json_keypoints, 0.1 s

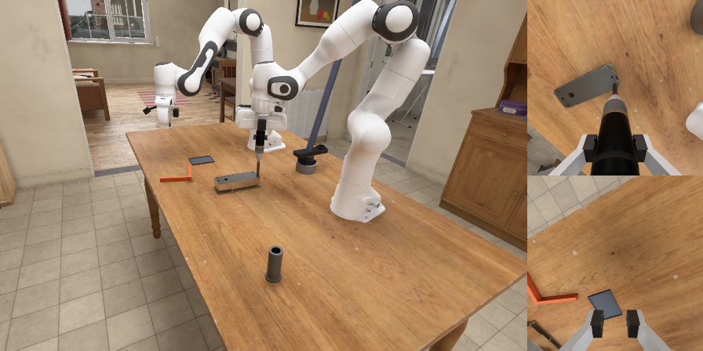R 561 -390 170, 1 0 -100, -42 -91 0, 24. L 301 48 229, 0 -1 -100, -89 46 -1, 37. Camera 879 1028 630, -47 -76 -45, -87 50 6
{"right": {"points": [560.3, -390.4, 290.3, 570.5, -370.3, 170.5, 552.0, -410.2, 170.3]}, "left": {"points": [300.0, 49.0, 349.2, 275.2, 61.3, 229.0, 325.9, 35.1, 229.4]}}

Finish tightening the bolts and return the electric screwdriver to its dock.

{"left": {"points": [299.9, 49.3, 343.2, 279.5, 59.2, 223.0, 321.3, 37.6, 223.4]}}
